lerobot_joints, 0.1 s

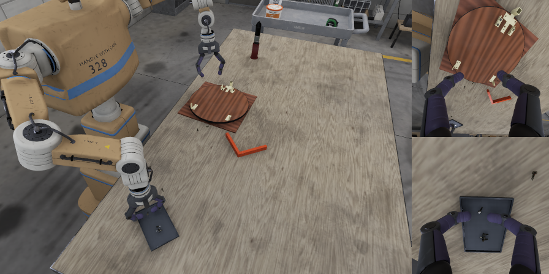R joints 83 43 -101 78 -72 -3 74, 427 -366 11, 0 0 -100, 63 78 0, 26, tips 0 -24 131, 0 19 130. L joints 117 47 -114 114 -70 8 3, 402 287 171, 15 -10 -98, 89 44 9, 64, tips 0 40 146, 0 -40 146. Torso joints 467. Base. Camera 759 -700 824, -25 65 -71, 93 37 1
{"right_j1.pos": 83.2, "right_j2.pos": 43.0, "right_j3.pos": -101.0, "right_j4.pos": 78.0, "right_j5.pos": -72.2, "right_j6.pos": -2.7, "right_j7.pos": 74.0, "right_grip.pos": 21, "right_thumb_x.pos": 0.0, "right_thumb_y.pos": -23.7, "right_thumb_z.pos": 131.1, "right_index_x.pos": 0.0, "right_index_y.pos": 19.2, "right_index_z.pos": 130.2, "left_j1.pos": 117.0, "left_j2.pos": 46.7, "left_j3.pos": -113.6, "left_j4.pos": 114.3, "left_j5.pos": -69.9, "left_j6.pos": 8.1, "left_j7.pos": 3.1, "left_grip.pos": 50, "left_thumb_x.pos": 0.0, "left_thumb_y.pos": 40.2, "left_thumb_z.pos": 145.8, "left_index_x.pos": 0.0, "left_index_y.pos": -40.1, "left_index_z.pos": 146.1, "t1.pos": 466.9, "forward.pos": 0.0, "left.pos": 0.0, "turn_left.pos": 0.0}

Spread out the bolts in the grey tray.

{"right_j1.pos": 84.4, "right_j2.pos": 43.6, "right_j3.pos": -100.4, "right_j4.pos": 79.1, "right_j5.pos": -73.8, "right_j6.pos": -2.2, "right_j7.pos": 74.4, "right_grip.pos": 18, "right_thumb_x.pos": 0.0, "right_thumb_y.pos": -19.9, "right_thumb_z.pos": 130.1, "right_index_x.pos": 0.0, "right_index_y.pos": 19.1, "right_index_z.pos": 130.2, "left_j1.pos": 117.0, "left_j2.pos": 46.7, "left_j3.pos": -113.6, "left_j4.pos": 114.4, "left_j5.pos": -69.9, "left_j6.pos": 8.0, "left_j7.pos": 3.1, "left_grip.pos": 51, "left_thumb_x.pos": 0.0, "left_thumb_y.pos": 40.9, "left_thumb_z.pos": 145.5, "left_index_x.pos": 0.0, "left_index_y.pos": -40.1, "left_index_z.pos": 146.2, "t1.pos": 467.0, "forward.pos": 0.0, "left.pos": -0.1, "turn_left.pos": 0.0}
